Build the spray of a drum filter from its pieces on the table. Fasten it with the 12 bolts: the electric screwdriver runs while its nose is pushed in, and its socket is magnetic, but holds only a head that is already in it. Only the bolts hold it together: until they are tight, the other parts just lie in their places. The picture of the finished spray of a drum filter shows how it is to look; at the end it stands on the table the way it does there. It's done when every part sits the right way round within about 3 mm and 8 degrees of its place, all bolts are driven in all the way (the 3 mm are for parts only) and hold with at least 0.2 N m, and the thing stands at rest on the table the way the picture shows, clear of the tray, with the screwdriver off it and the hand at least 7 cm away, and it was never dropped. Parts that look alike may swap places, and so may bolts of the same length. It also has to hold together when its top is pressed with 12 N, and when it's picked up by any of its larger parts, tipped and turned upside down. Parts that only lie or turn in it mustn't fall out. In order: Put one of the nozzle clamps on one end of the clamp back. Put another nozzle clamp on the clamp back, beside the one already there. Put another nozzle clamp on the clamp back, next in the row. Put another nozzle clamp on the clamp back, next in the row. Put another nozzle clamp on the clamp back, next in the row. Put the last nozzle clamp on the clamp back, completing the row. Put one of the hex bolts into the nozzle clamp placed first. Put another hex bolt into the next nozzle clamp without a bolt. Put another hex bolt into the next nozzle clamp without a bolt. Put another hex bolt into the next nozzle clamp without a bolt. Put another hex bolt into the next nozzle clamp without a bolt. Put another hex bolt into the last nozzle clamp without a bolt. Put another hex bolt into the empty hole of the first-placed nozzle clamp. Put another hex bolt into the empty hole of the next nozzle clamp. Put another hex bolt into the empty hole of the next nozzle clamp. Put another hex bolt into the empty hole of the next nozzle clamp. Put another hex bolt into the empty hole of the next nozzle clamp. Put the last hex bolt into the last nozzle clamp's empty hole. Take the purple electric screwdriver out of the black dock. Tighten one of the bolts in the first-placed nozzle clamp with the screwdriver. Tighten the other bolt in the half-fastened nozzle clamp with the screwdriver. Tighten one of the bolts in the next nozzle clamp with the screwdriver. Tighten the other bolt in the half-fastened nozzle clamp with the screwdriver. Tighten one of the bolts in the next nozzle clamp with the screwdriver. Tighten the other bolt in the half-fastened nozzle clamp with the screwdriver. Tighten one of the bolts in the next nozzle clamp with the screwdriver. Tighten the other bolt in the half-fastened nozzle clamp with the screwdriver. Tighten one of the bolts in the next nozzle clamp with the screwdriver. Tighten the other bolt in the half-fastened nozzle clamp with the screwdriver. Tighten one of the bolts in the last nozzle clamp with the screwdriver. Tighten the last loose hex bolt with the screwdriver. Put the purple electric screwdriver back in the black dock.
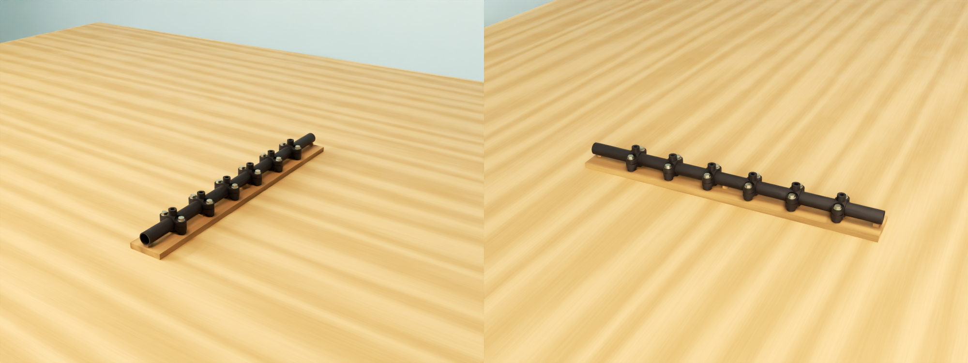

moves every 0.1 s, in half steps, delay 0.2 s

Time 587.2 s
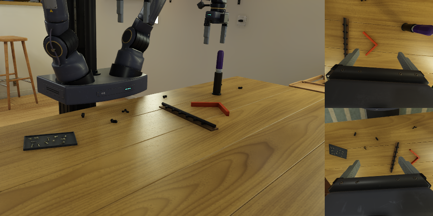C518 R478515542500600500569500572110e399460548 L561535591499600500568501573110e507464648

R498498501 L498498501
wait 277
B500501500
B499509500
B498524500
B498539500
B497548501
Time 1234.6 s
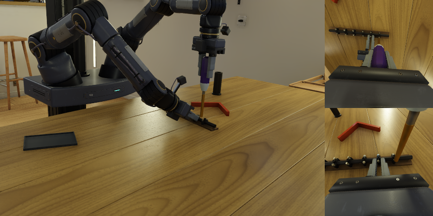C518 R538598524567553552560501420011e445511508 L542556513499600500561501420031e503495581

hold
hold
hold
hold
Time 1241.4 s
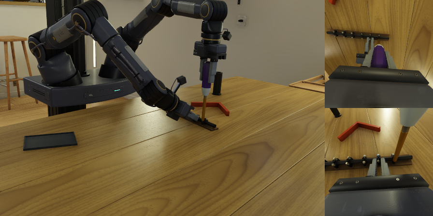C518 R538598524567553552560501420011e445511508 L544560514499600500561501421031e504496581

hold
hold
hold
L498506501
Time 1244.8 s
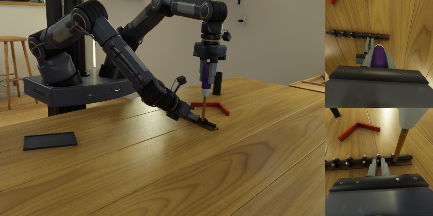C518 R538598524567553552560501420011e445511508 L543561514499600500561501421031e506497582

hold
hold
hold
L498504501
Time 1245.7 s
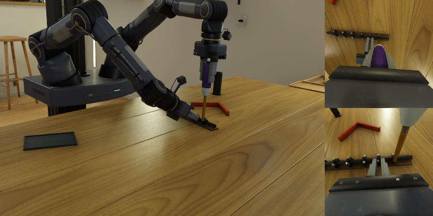C518 R538598524567553552560501420011e445511508 L544560514499600500561501421031e507497583

L493472513
L488480527
L484482541
L480486549
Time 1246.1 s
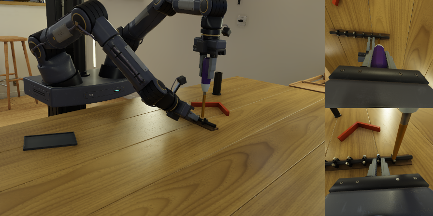C518 R538598524567553552560501420011e445511508 L542556517499600500561500420031e506492586

L484494541
L493504521
L498506507
hold
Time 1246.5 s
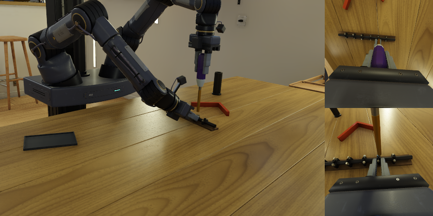C518 R538598524567553551560501420011e445511508 L539555524499600500561500421031e505485594

hold
hold
hold
hold
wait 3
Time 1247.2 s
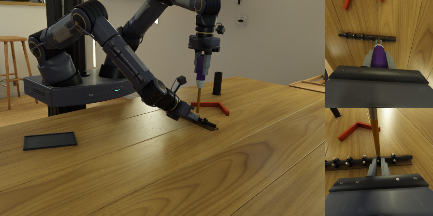C518 R538598524567553552560501420011e445511508 L539556524499600500561501421031e505485594

hold
hold
hold
hold
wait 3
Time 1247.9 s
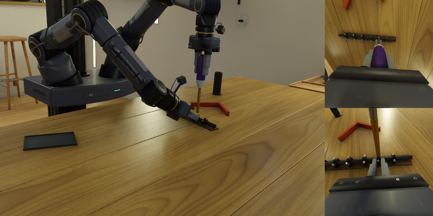C518 R538598524567553552560501420011e445511508 L539556524499600500561501421031e505485594

hold
hold
hold
hold
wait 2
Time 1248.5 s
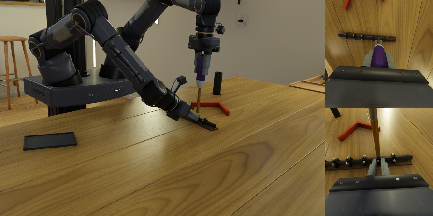C518 R538598524567553552560501420011e445511508 L539556524499600500561501421031e505485594

hold
hold
hold
hold
hold
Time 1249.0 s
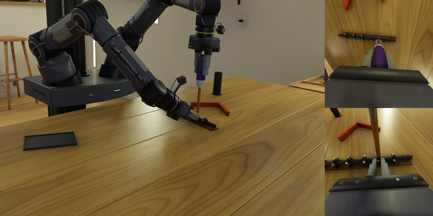C518 R538598524567553552560501420011e445511508 L539556524499600500561501421031e505485594

hold
hold
hold
hold
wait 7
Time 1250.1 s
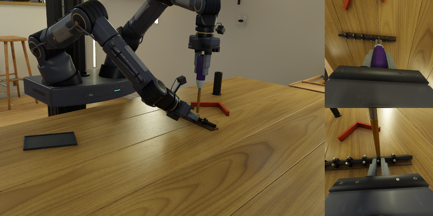C518 R538598524567553552560501420011e445511508 L539556524499600500561501421031e505485594

hold
hold
hold
hold
hold
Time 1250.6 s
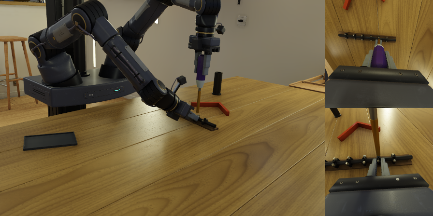C518 R538598524567553552560501420011e445511508 L539556524499600500561501421031e505485594

hold
hold
hold
hold
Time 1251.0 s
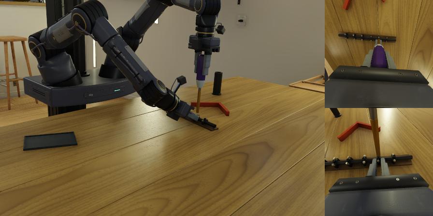C518 R538598524567553552560501420011e445511508 L539556524499600500561501421031e505485594

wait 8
L501498504
L505498506
L507502509
L505506509
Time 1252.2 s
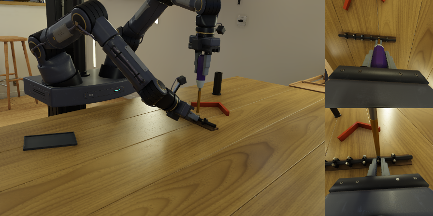C518 R538598524567553552560501420011e445511508 L540556525499600500561501421031e506485594

L502506506
L500502503
L498500501
hold
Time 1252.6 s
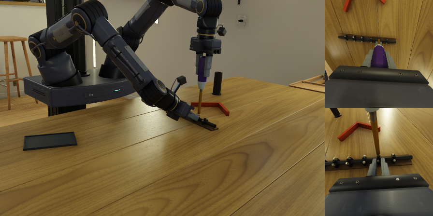C518 R538598524567553552560501420011e445511508 L541557526499600500561501421031e506485595

hold
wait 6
L500500503
L500504503
L498506501
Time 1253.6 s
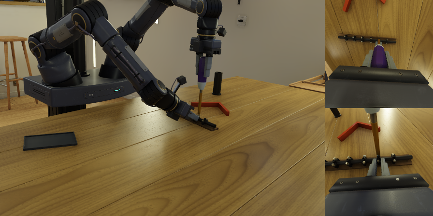C518 R538598524567553552560501420011e445511508 L541558526499600500561500421031e506485595

L498506501
L498508501
L498510501
hold
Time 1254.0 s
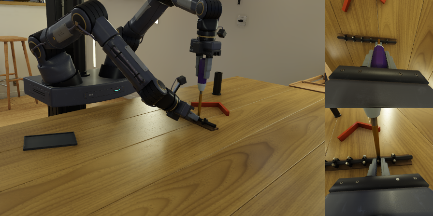C518 R538598524567553551560501420011e445511508 L541559526499600500561500421031e507485595

hold
hold
L498506501
L498508501
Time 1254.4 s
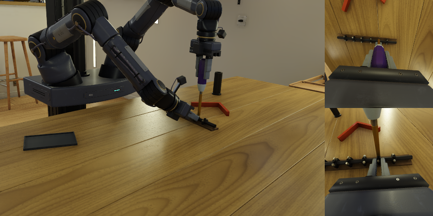C518 R538598524567553551560501420011e445511508 L541559526499600500561501421031e507485594

hold
L498506501
hold
hold
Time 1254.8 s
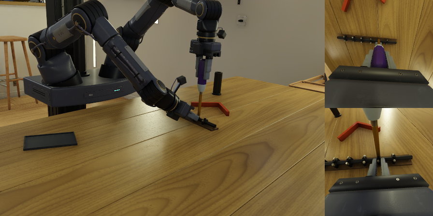C518 R538598524567553551560501420011e445511508 L541560526499600500561501421031e507485594

hold
L498506501
hold
L498506501
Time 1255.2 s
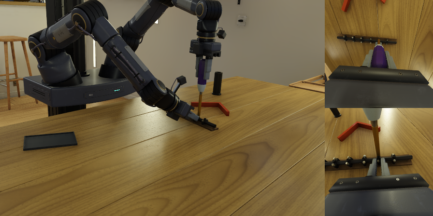C518 R538598524567553551560501420011e445511508 L541560526499600500561501421031e507485594

hold
L498508501
hold
L498506501
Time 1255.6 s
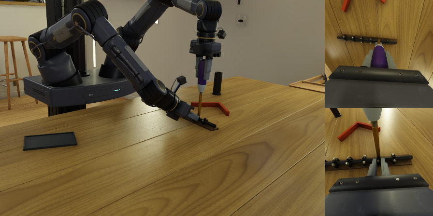C518 R538598524567553551560501420011e445511508 L541560526499600500561501421031e507486594

hold
hold
L498506501
hold
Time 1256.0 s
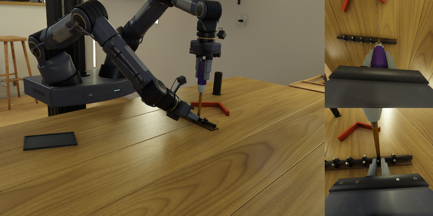C518 R538598524567553551560501420011e445511508 L541560526499600500561501421031e507486594

hold
L498508501
hold
L498506501
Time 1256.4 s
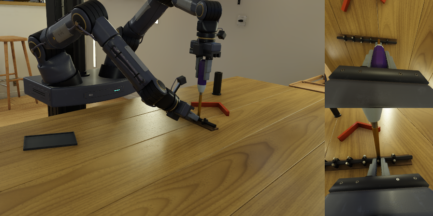C518 R538598524567553551560501420011e445511508 L541560526499600500561501421031e507486594

hold
hold
L498506501
hold
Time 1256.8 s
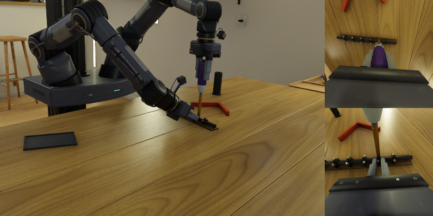C518 R538598524567553551560501420011e445511508 L541560526499600500561501421031e507486594

hold
L498506501
L498508501
hold
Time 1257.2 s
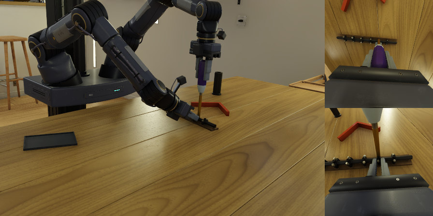C518 R538598524567553551560501420011e445511508 L541561526499600500561501421031e507486594

L498506501
hold
hold
hold
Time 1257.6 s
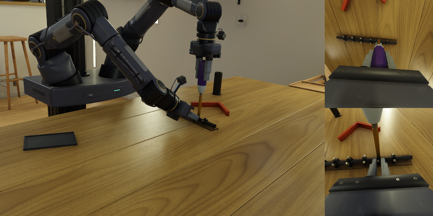C518 R538598524567553551560501420011e445511508 L541561526499600500561501421032e507486594

hold
hold
hold
L498508501
hold
L498506501
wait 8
Le519512508
hold
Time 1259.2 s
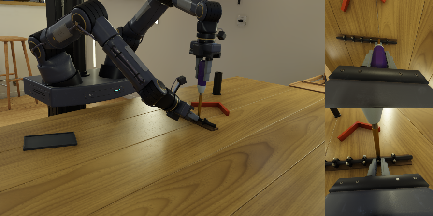C518 R538598524567553551560501420011e445511508 L541561526499600500561501421032e507486594

hold
R498502501
hold
hold
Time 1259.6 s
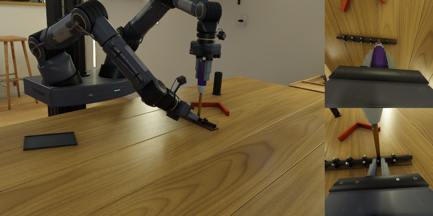C518 R538598524567553551560501420011e445511508 L541561526499600500561501421032e509487596

hold
hold
hold
hold
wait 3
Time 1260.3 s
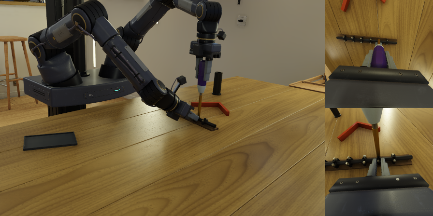C518 R538598524567553552560501420011e445511508 L541561526499600500561501421032e509487596

hold
hold
hold
hold
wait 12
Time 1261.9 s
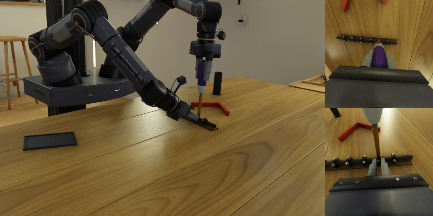C518 R538598524567553552560501420011e445511508 L541561526499600500561501421032e509487596

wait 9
L498504501
L498500501
L498490501
L497478500
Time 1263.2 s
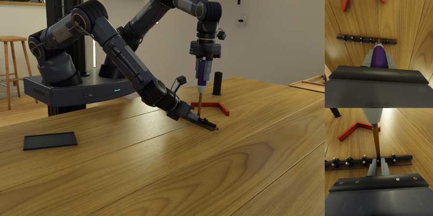C518 R538598524567553552560501420011e445511508 L541561526499600500561501421032e509487596

L497472500
R498500501497500500509 L497472500
R498498501 L497486502
R498498501500500500500
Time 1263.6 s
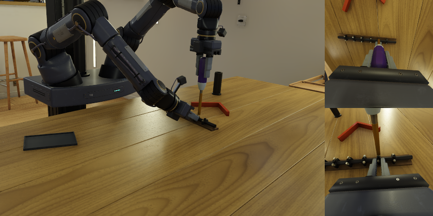C518 R538598524567553552560501420011e445511508 L541557526499600500561500421032e508486596

hold
hold
hold
hold
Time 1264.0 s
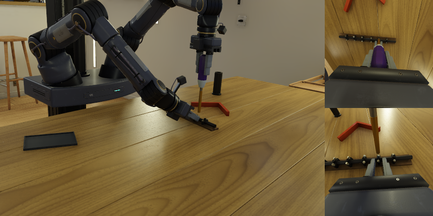C518 R538598524567553551560501420020e445511508 L541556526499600500561501421032e508485596

R496496498
R489492496
R482488494
R475484494
